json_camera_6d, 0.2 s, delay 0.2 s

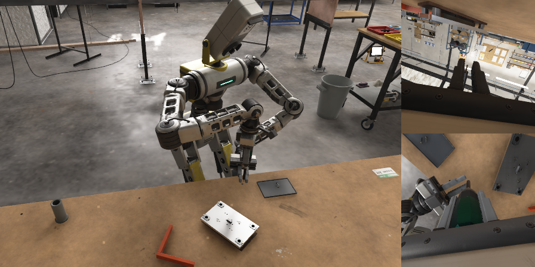R 176 89 1129, 1 83 56, -30 54 -79, 35. L 175 186 1212, -8 65 -75, 100 7 -5, 14. Base. Camera 925, 2 -82 -57
{"right": {"position": [0.176, 0.089, 1.129], "rotation": [0.954, 0.161, -0.253, -0.300, 0.535, -0.790], "gripper": 0.035}, "left": {"position": [0.175, 0.186, 1.212], "rotation": [-0.016, 0.753, 0.658, 0.997, 0.065, -0.051], "gripper": 0.014}, "base": [0.000, 0.000, 0.000]}

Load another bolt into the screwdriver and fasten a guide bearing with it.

{"right": {"position": [0.175, 0.081, 1.105], "rotation": [0.954, 0.160, -0.254, -0.300, 0.533, -0.791], "gripper": 0.025}, "left": {"position": [0.174, 0.186, 1.213], "rotation": [-0.016, 0.753, 0.658, 0.997, 0.066, -0.051], "gripper": 0.014}, "base": [0.000, 0.000, 0.000]}
